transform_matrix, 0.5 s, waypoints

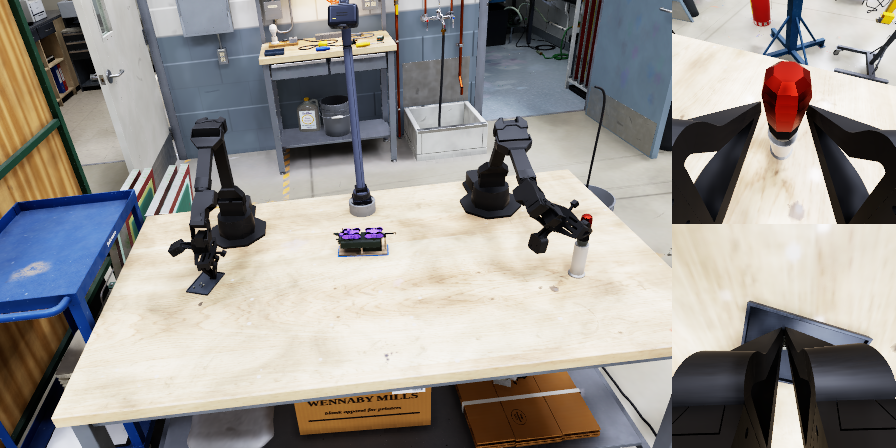R 337 -525 15, 0 -1 -100, 100 -3 0, 2. L 514 579 162, -22 79 -56, 96 26 -1, 41. Camera 1719 -132 1003, -85 1 -52, 7 99 -9
right matrix: 0.032 0.999 0.003 0.337 0.999 -0.032 -0.007 -0.525 -0.007 0.003 -1.000 0.015; gripper: 0.002
left matrix: -0.140 0.965 -0.223 0.514 0.547 0.263 0.795 0.579 0.825 -0.011 -0.564 0.162; gripper: 0.041

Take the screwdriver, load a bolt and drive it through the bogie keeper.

right matrix: 0.033 0.999 0.002 0.337 0.999 -0.033 -0.006 -0.525 -0.006 0.002 -1.000 0.015; gripper: 0.000
left gripper: 0.021
